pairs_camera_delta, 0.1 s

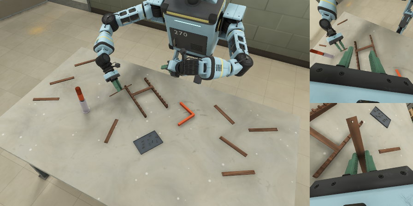R -223 -88 1393, 48 86 14, -28 30 -91, 20. L 66 -188 1209, -50 -10 86, 82 25 51, 44. Base. Camera 1118, 0 -65 -76

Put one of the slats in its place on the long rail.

R: position x=+49 y=-8 z=-12 rotation rx=-7.0 ry=+8.0 rz=-4.6 grip=-20 | L: position x=-7 y=+10 z=+22 rotation rx=+9.1 ry=-4.4 rz=+1.1
